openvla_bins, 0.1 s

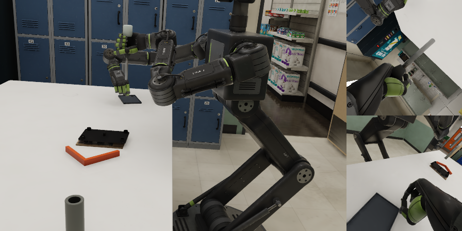R -239 -95 1713, 11 91 40, 46 31 -83, 0, tips 18 40 106, 19 53 107, 7 44 65, -10 42 58, -22 41 52. L -238 -264 1330, -82 18 -55, 57 13 -81, 0, tips 35 -63 103, 19 -37 69, 5 -36 69, -9 -31 66, -21 -29 64. Base. Camera 507, 7 -95 -31

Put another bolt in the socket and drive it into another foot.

128 127 122 131 139 124 0 128 128 128 128 128 128 128 128 128 128 128 128 128 128 128 128 128 128 128 128 128 0 128 128 128 128 128 128 128 128 128 128 128 128 128 128 128 128 128 128
